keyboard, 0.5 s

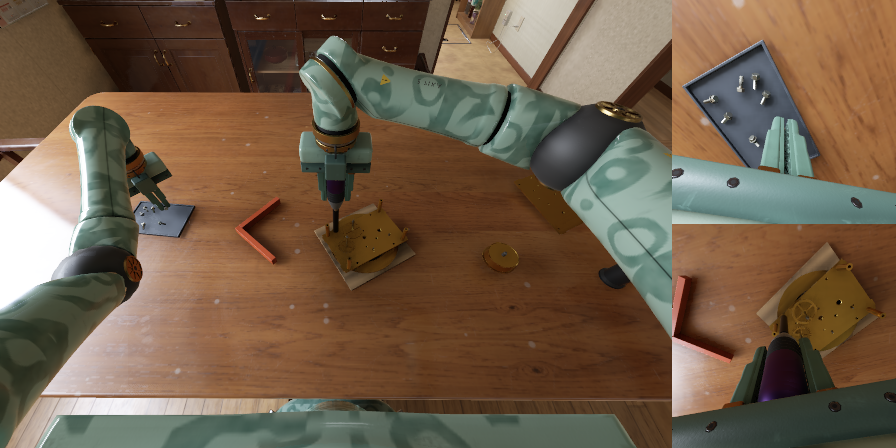R 0 374 334, 0 100 -1, 100 0 -2, 34. L -433 502 413, 0 100 0, 72 0 70, 3. Base. Head 0 55. Camera 532, 0 82 57, 100 0 0

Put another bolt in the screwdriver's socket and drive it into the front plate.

R> d1 f2 w1 x34 L> r3 x3
